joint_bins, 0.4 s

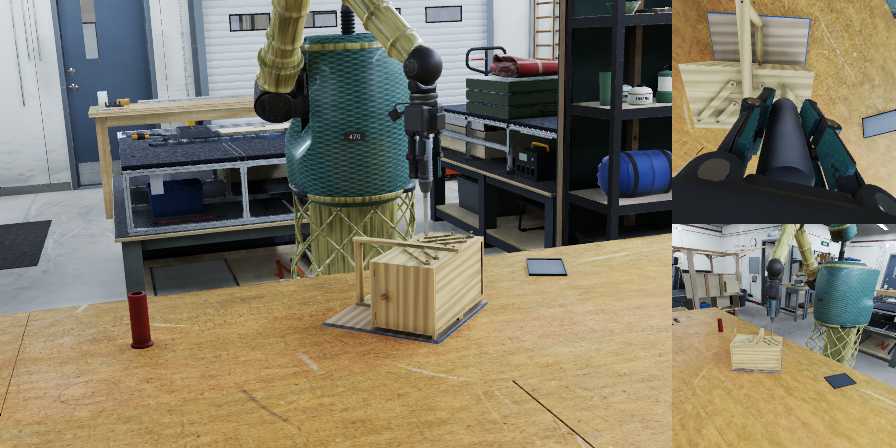R joints 143 -9 32 96 -17 -48 -1, 691 135 321, 0 0 -100, -70 72 0, 32. Torso joints 673. Base. Camera 2517 -99 626, -97 1 -22, 3 100 -5

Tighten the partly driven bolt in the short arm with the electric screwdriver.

128 128 128 128 128 129 128 52 128 128 128 128
